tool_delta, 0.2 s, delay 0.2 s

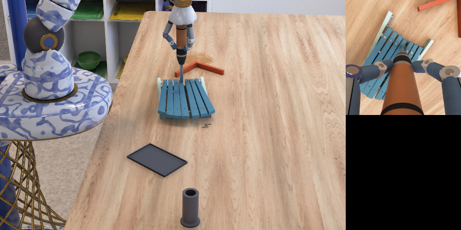R 32 728 1807, 1 100 8, 100 -1 8, 29, tips 0 -26 144, 19 11 144, -17 9 142. Base. Camera 903, 0 48 88, 100 0 0

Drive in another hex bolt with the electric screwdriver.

R501500500500500500485t499517493i484488490m518489489 B500500500
